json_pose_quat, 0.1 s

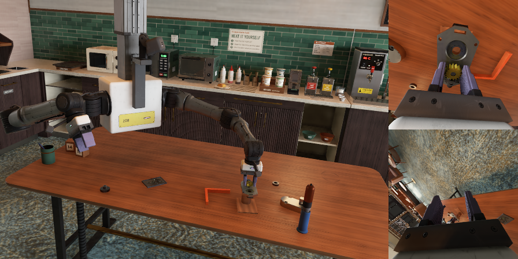R 527 -399 392, 55 15 -82, -79 -21 -57, 47. L 665 317 133, 0 1 -100, -62 -78 -1, 33. Base. Camera 1663 -708 867, -78 54 -33, 55 83 6
{"right": {"position": [0.527, -0.399, 0.392], "rotation": [0.237, -0.758, 0.580, -0.180], "gripper": 0.047}, "left": {"position": [0.665, 0.317, 0.133], "rotation": [0.005, -0.945, 0.328, 0.002], "gripper": 0.033}, "base": [0.000, 0.000, 0.000]}

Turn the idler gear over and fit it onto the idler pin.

{"left": {"position": [0.665, 0.317, 0.132], "rotation": [0.005, -0.950, 0.313, 0.002], "gripper": 0.000}}
